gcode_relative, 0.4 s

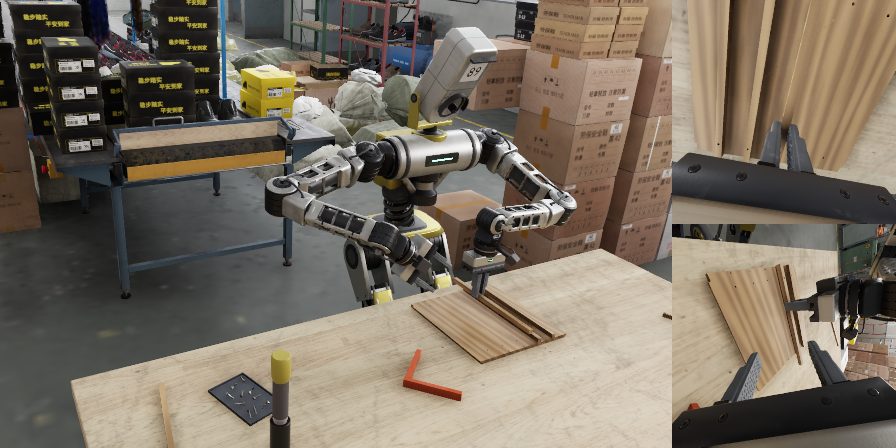R 384 -195 164, 7 78 -62, 0 62 78, 63. L 360 -28 68, -1 -3 -100, 0 -100 3, 10. Base. Camera 1479 -1127 897, -80 46 -39, 48 88 5

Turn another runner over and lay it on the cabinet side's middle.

T1 G91 G1 X-0.8 Y-43.7 Z-7.1 A-5.6 B-0.6 C-1.6 S59.7
T2 G91 G1 X-3.2 Y1.7 Z-32.2 A0.9 B0.1 C0.0 S0.0
